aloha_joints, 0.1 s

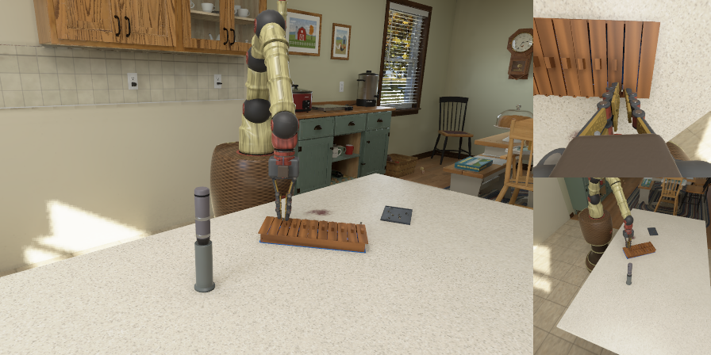R joints 31 18 36 89 1 37 15, 513 -288 51, 1 1 -100, -74 -67 -1, 10. Torso joints 154. Base. Camera 1307 -1064 474, -72 64 -27, 66 75 2
[0.545, 0.316, 0.623, 1.555, 0.024, 0.639, 0.266, 0.08, 0.154, 0.000, 0.000, 0.000]

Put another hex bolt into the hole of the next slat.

[0.547, 0.321, 0.621, 1.549, 0.025, 0.644, 0.273, 0.08, 0.154, 0.000, 0.000, 0.000]
